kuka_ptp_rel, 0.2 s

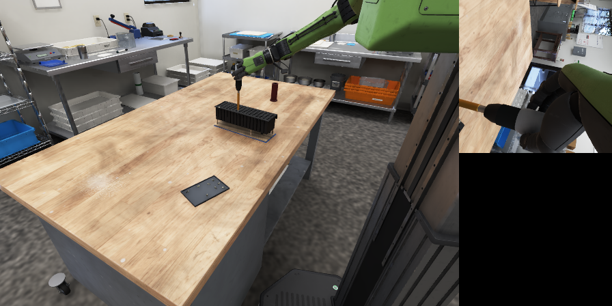R joints -27 69 69 29 -6, 434 -608 290, 72 -48 -51, 54 84 -2, 27, tips 16 23 124, 24 66 126, 7 65 125, -10 43 55. Torso joints 904. Base. Camera 274 518 606, 15 -83 -54, -98 -17 0

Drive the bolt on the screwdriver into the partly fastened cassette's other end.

PTP_REL {A1 0.16, A2 -0.46, A3 0.45, A4 -1.32, A5 -0.24}
GRIP(12.6)
